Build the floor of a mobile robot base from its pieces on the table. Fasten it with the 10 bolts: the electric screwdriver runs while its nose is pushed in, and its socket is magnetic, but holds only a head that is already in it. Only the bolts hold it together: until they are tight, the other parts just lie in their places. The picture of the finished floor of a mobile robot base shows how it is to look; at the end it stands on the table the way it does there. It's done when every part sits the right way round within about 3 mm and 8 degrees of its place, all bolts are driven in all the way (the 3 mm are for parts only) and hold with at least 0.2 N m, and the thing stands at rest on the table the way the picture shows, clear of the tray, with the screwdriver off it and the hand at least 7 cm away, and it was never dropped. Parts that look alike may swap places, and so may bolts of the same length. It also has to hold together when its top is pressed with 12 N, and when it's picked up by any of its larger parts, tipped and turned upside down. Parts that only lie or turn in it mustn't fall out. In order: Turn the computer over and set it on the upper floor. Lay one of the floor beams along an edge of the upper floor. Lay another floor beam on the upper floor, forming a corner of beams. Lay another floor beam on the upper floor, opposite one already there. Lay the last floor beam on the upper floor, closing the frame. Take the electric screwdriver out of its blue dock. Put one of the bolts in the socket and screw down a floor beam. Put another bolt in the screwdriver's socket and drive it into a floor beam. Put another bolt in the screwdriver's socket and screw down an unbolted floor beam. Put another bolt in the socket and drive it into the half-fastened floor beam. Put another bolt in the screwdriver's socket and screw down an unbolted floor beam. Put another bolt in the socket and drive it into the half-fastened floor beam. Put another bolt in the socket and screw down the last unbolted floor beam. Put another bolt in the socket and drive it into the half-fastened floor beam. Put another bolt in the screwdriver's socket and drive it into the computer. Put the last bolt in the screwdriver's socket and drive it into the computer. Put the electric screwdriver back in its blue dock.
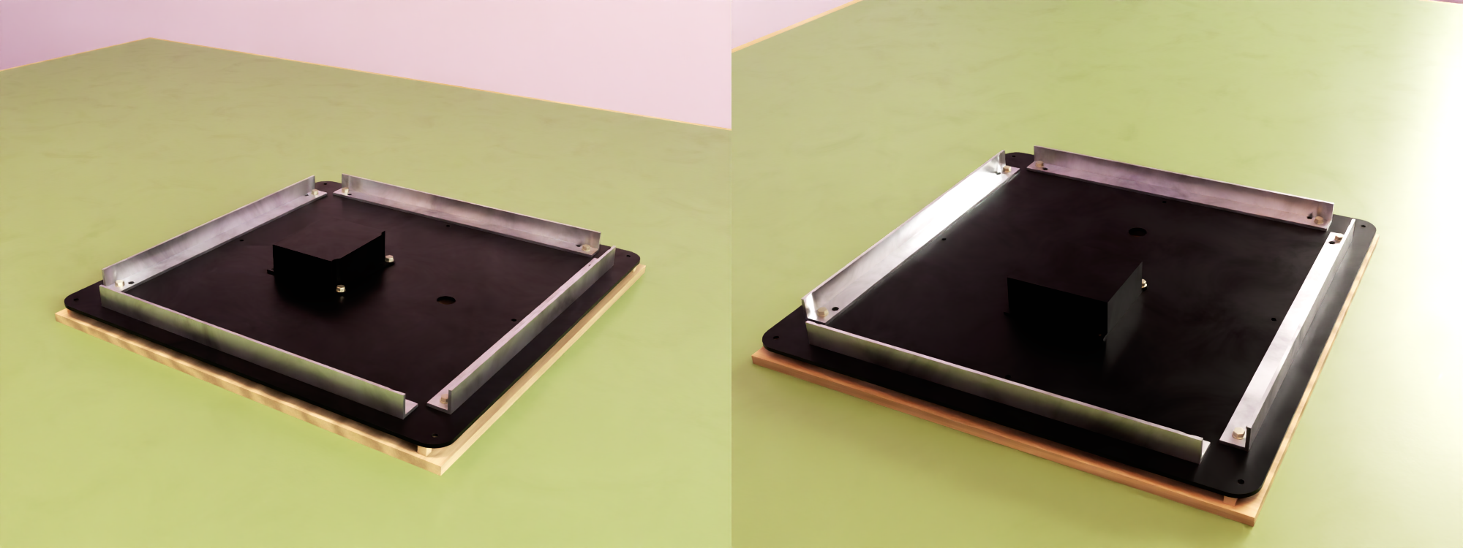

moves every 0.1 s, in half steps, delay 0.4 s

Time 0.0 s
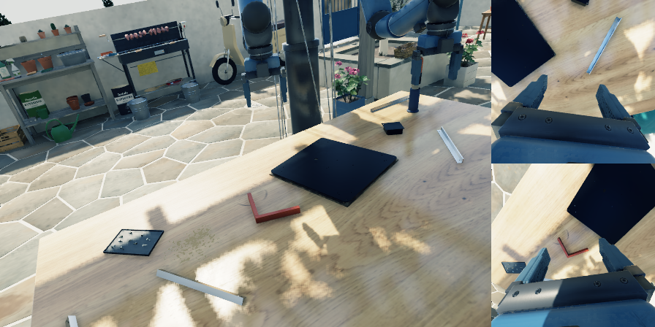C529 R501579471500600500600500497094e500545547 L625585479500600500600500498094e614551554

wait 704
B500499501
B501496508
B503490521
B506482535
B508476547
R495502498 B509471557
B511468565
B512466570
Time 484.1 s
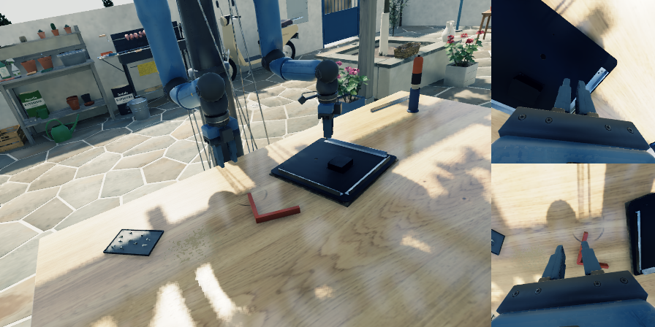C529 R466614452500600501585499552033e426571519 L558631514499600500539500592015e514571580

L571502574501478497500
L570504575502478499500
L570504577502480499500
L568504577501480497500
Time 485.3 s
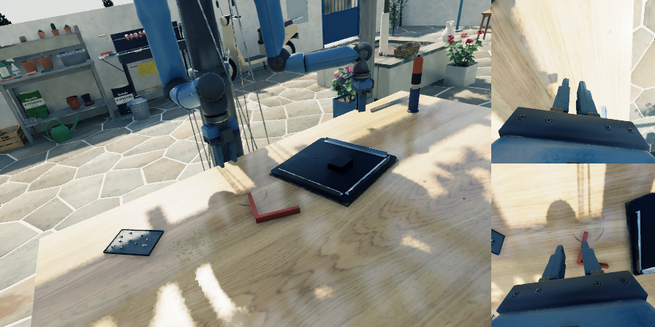C529 R466614452500600501585499552033e426571519 L602632564499600500491500600018e524571576

L572500576501478497500
L570502575501478497500
L563504569502480499500
L554510561502484499500
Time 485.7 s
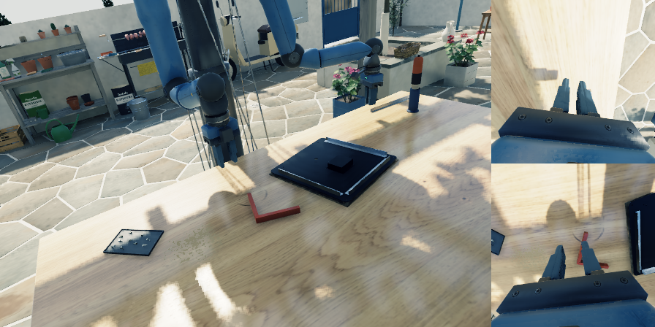C529 R466614452500600501585499552033e426571519 L618633580499600499475500597018e539568578

L537518544502488499506
L516522522
L504518505
hold
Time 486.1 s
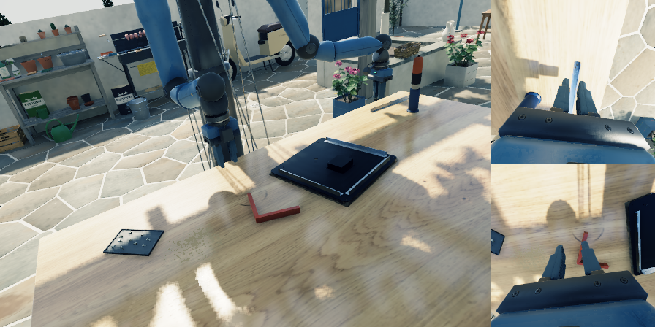C529 R466614452500600501585499552033e426571519 L632635595499600500461500592018e555562583

hold
hold
hold
hold
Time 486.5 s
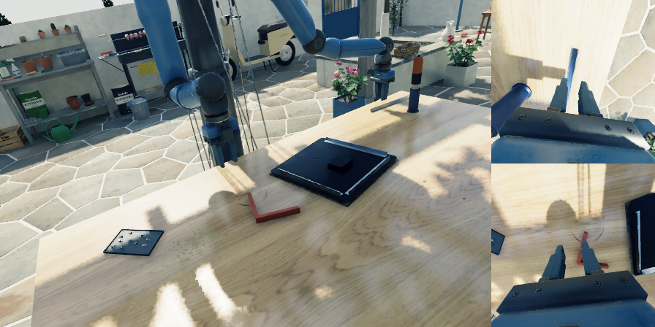C529 R466614452500600501585500552033e426571519 L634638598500600500458500591024e558560584

hold
hold
hold
hold
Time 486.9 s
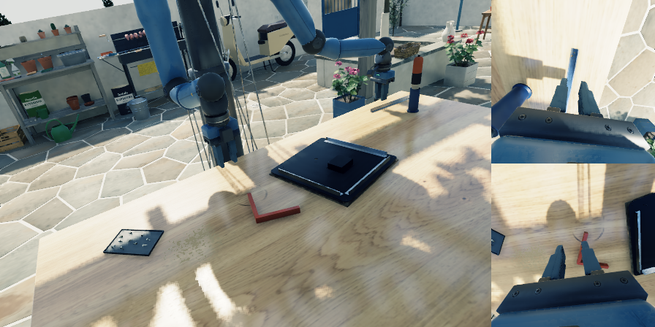C529 R466614452500600501585500552033e426571519 L634638598500600500458500591024e558561584

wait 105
L500500500
L503508503
L508516505
L516524509
L520528510
L513526506
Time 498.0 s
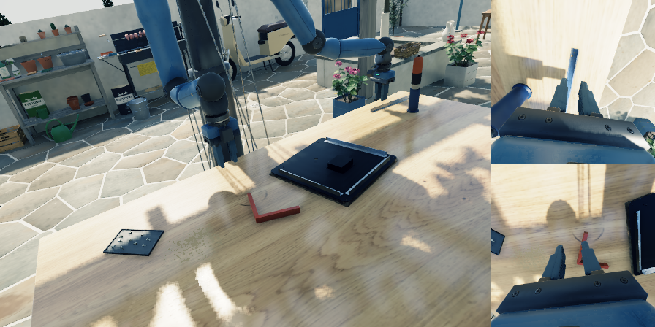C529 R466614452500600501585500552033e426571519 L634638598500600500458500591024e558561584

L503522503499498498500
L501518502
L500514500
L500506500
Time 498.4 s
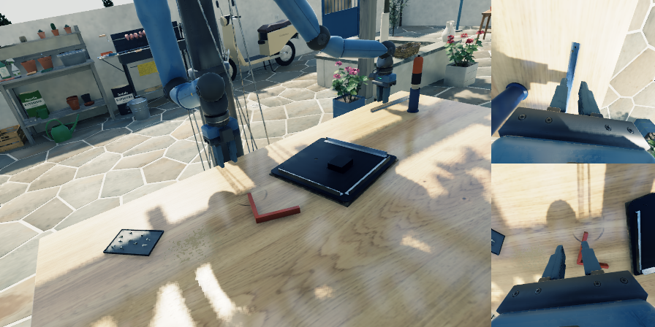C529 R466614452500600501585500552033e426571519 L638644600499600500458499591024e565556586

L500502500
hold
L500500500500500500476
hold
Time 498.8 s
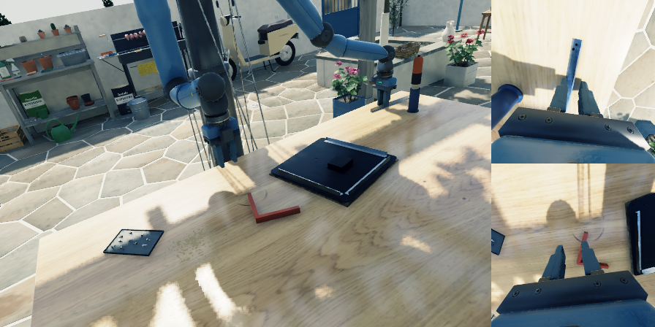C529 R466614452500600501585500552033e426571519 L638648600500600500457500591024e567555586

hold
hold
hold
hold
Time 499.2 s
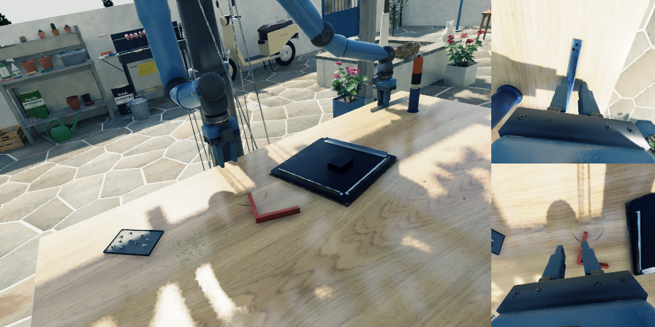C529 R466614452500600501585500552033e426571519 L638648600500600500458500591024e567555586

hold
hold
hold
hold
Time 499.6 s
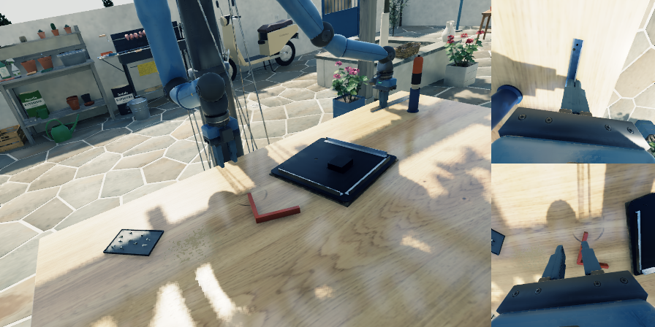C529 R466614452500600501585500552033e426571519 L638648600500600500458500591001e567555586

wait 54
L500490500
L500478500
L500458500
L497442499
L488436491
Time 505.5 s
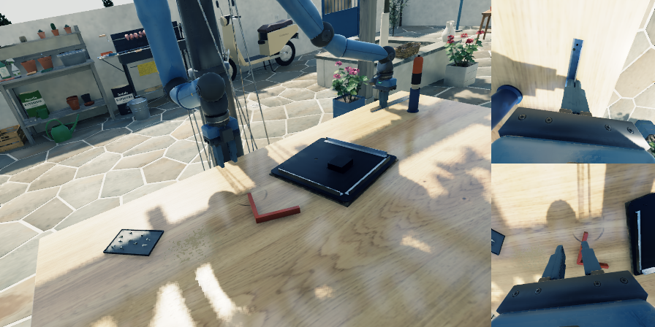C529 R466614452500600501585500552033e426571519 L638647600500600500458500591001e566555586

L477440477
L460460455500498500500
L445484435501494502500
L433498426499494503500
